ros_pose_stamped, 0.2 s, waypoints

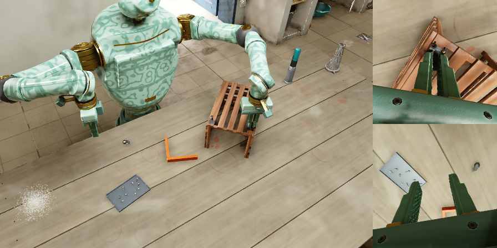R 400 -332 250, 0 0 -100, -95 30 0, 39. L 636 215 188, 0 1 -100, -50 -86 0, 8. Base. Camera 1195 -448 1038, -59 37 -72, 53 85 1
right_pose: {position: {x: 0.4003, y: -0.3318, z: 0.2504}, orientation: {x: 0.592, y: -0.806, z: 0.000, w: 0.001}}
right_gripper: {position: 0.0394}
left_pose: {position: {x: 0.6360, y: 0.2147, z: 0.1882}, orientation: {x: -0.965, y: 0.260, z: 0.002, w: 0.002}}
left_gripper: {position: 0.0083}
base: {forward: 0.0000, left: 0.0000, turn_left: 0.000}

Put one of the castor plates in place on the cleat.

right_pose: {position: {x: 0.3999, y: -0.3320, z: 0.2505}, orientation: {x: 0.592, y: -0.806, z: 0.000, w: 0.001}}
left_pose: {position: {x: 0.6351, y: 0.2145, z: 0.1850}, orientation: {x: -0.966, y: 0.260, z: 0.000, w: 0.002}}
left_gripper: {position: 0.0000}
base: {forward: 0.0000, left: -0.0001, turn_left: 0.000}
